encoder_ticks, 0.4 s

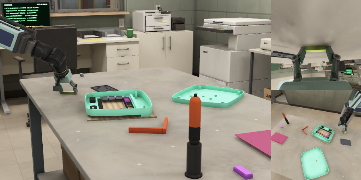R joints 28 66 15 14 37 -67 -100, 515 -106 17, 33 47 -82, -83 56 0, 64. Torso joints 675. Base. Camera 70 -1980 473, 38 89 -23, 92 -40 -1
2370,2794,15,14,2475,1290,911,64,675,0,0,2048

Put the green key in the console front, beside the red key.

2274,2846,14,14,2245,1289,1114,54,675,0,0,2048
